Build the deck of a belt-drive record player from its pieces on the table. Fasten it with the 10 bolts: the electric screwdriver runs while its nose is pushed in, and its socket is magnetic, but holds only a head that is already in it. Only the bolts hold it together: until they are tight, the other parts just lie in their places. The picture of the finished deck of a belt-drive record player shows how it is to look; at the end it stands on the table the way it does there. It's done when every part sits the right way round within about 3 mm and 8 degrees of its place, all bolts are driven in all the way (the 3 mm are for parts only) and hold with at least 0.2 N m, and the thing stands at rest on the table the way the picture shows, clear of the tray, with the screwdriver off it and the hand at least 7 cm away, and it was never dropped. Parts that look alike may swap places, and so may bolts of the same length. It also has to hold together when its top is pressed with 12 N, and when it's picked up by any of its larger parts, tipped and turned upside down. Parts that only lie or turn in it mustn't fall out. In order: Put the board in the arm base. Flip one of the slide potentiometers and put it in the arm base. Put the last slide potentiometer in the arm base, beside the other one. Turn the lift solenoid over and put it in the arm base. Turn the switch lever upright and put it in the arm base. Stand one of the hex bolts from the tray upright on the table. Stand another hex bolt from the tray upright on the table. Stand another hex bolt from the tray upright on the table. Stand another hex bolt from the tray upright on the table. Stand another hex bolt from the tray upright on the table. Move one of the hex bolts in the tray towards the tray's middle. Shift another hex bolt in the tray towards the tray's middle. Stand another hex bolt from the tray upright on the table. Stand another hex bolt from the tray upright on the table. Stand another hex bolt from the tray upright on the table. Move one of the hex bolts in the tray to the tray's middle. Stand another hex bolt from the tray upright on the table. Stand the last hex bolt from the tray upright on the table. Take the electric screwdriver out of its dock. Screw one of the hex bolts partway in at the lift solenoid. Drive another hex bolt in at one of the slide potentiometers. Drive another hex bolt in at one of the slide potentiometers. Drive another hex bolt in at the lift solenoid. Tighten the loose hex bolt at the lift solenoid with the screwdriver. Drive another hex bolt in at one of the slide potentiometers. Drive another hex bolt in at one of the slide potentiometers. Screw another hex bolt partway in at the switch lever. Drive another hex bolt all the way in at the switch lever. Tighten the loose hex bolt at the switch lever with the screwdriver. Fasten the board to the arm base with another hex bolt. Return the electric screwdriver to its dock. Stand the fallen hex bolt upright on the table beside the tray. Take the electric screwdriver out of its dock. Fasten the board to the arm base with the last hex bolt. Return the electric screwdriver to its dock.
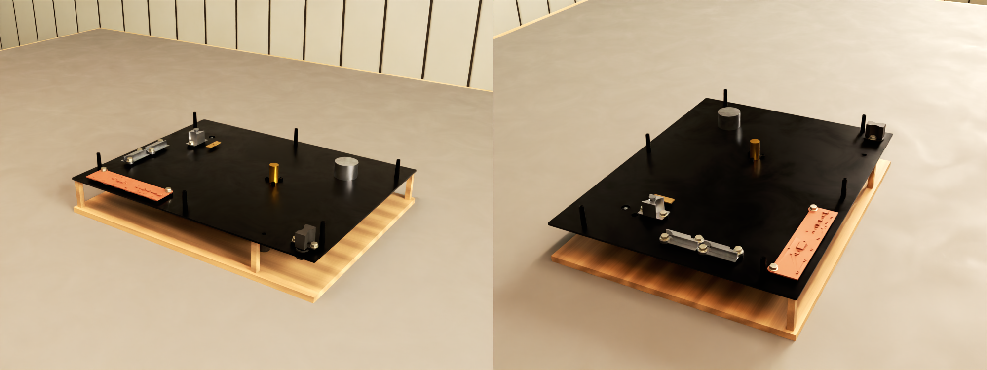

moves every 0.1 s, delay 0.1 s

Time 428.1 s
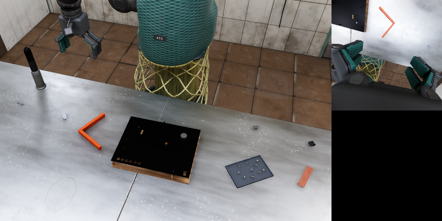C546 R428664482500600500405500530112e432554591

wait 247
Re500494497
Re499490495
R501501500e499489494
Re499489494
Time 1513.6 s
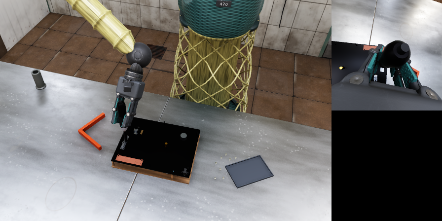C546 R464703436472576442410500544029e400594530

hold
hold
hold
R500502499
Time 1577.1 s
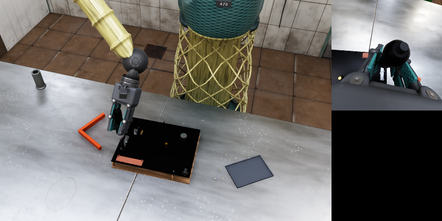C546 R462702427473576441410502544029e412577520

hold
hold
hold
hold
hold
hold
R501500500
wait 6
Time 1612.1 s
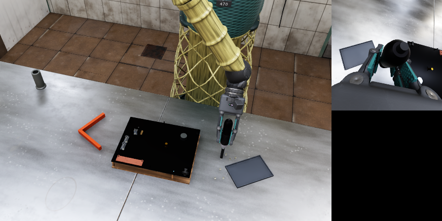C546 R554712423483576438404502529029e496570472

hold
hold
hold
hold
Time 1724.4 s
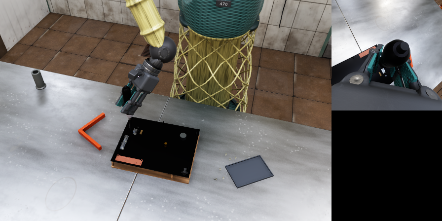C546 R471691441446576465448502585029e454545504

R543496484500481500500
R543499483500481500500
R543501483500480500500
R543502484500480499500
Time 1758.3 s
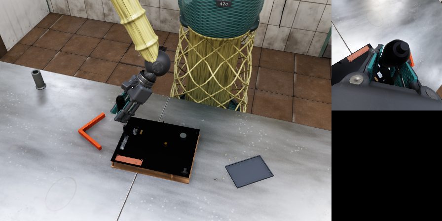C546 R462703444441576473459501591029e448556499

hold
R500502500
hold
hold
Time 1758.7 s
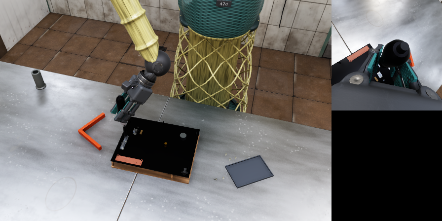C546 R462703444441576473459501591029e448557499

hold
R500503499
hold
R500502500
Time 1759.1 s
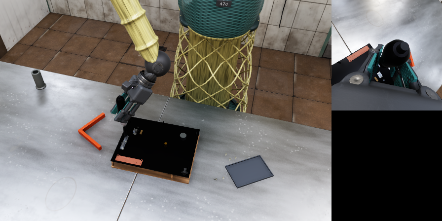C546 R462704444441576473459501591029e448557499

hold
hold
hold
hold
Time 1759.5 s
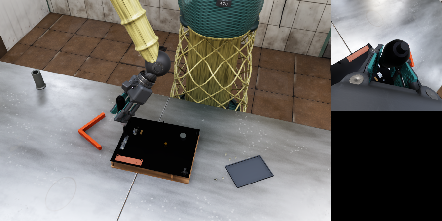C546 R462704444441576473459501591029e448557499

R500502499
hold
hold
R499502500
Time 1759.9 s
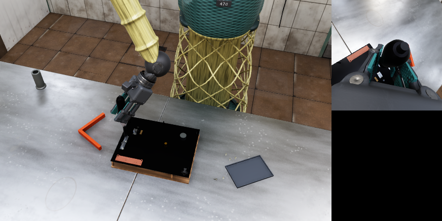C546 R462704444441576473459501591029e448557498

hold
hold
R500502499
hold
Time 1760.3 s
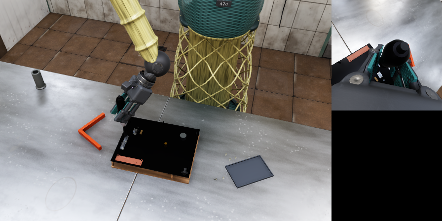C546 R462704444442576473459501591029e447557499

hold
hold
R500503500
hold
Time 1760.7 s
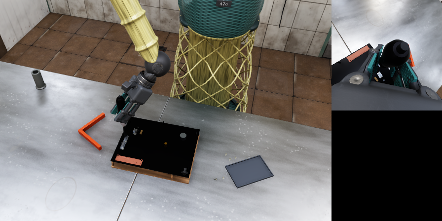C546 R462704444441576473459501591029e448557498

R500502500
hold
hold
hold
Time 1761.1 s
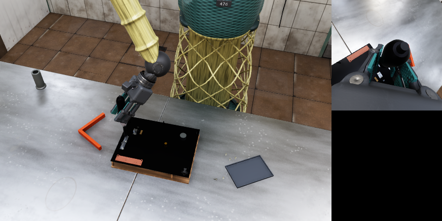C546 R462704444441576473459501591029e448557498

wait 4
Re563473484
hold
R501501499
R501501499
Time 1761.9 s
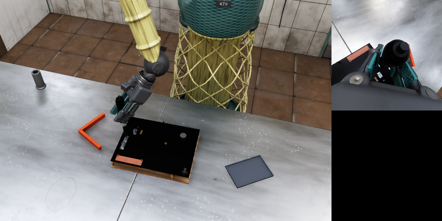C546 R462704444442576473459501591029e460550495

R498500501499500499500
R497498503497500497500
R497498505494500497500
R496499507493500497500
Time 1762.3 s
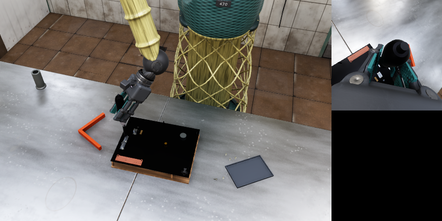C546 R461703445443577470459505591029e461549496

R494499509492500495500
R493500510490501494500
R493501511490501494500
R494501511491500495500
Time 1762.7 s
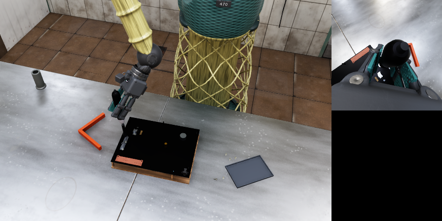C546 R459704448449576460460521589029e450550502

R495500510492500495500
R496499509494500495500
R498496506497500497500
R501494503
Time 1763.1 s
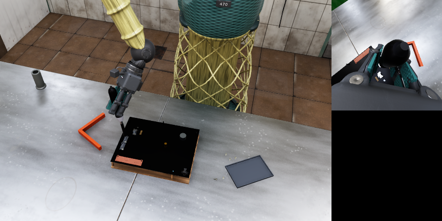C546 R456705452455575452462533587029e436555510

hold
hold
hold
hold
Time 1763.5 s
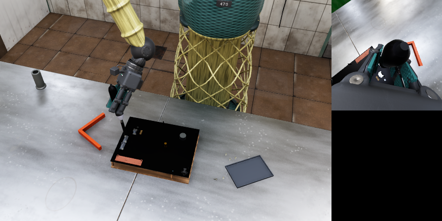C546 R457703453455575451462534586029e435554511

hold
hold
hold
hold
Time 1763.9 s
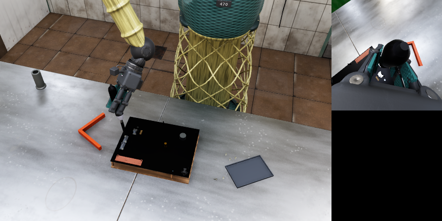C546 R457703453455575451462534586029e435554511

hold
hold
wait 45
R501498499
R502491496503500502500
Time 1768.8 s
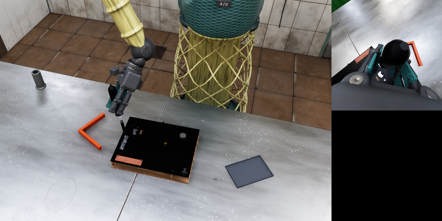C546 R457703452455575451462534586029e435554511

R504484493506500505500
R507479490510500507500
R511477489511500507500
R514477491507498504500
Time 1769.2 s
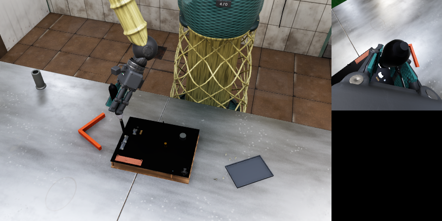C546 R458698450451576457460524589029e446546509

R518480495503494502500
R528484496501489501500
R540488493501484501500e516491500
R547491490501482501500
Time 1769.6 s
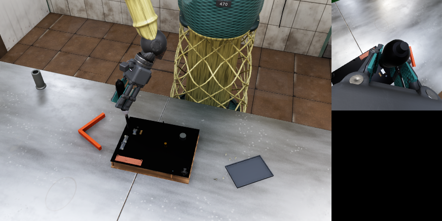C546 R466690447451577458452516586029e458538509

R548495490502481501500
R547498491502480501500
R547501491501480501500e517501489
R548502490501481502500
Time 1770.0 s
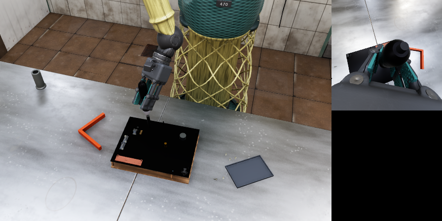C546 R486688442462577448430513570029e468535506

R548502489501481502500e518504488
R548503489501480501500
R547504490500480501500
R547505491500480501500
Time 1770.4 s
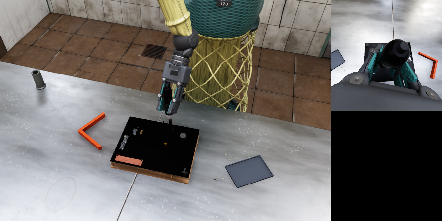C546 R507689438476577441413509548029e476537501

R549507491500481502500
R550509490500481502500
R549510490500480502500e517513484
R548511490500480501500
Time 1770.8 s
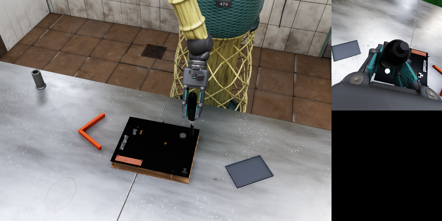C546 R527692433491576436403506521029e486540494

R547513490500480501500
R546515490500481502500
R543516491499482502500
R535516494499486501500
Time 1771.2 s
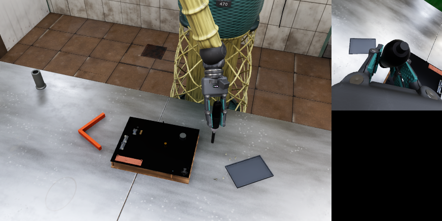C546 R547698429507577436400503493029e495546487

R525515496499490500500e504520485
R516515498500493500500
R509513499
R504507500
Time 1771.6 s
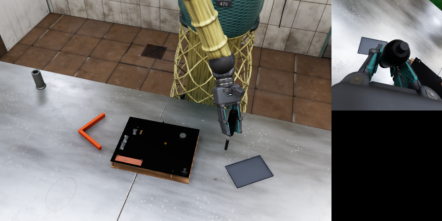C546 R559705427516576437403501477029e499554481

hold
hold
hold
R500500500500499500500
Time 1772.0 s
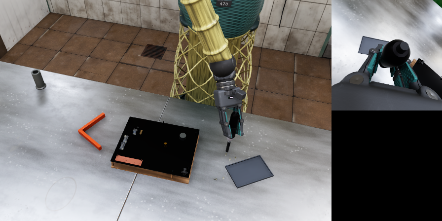C546 R560707426517576437403502476029e499556480

hold
hold
hold
hold
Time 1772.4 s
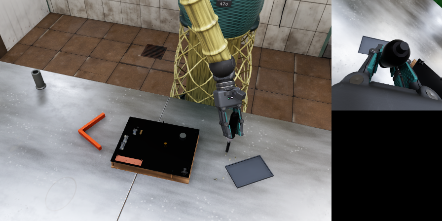C546 R560707426517576438403502475029e499556479

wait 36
R500499501
R500501501
R499504502
R500506501
R500506500
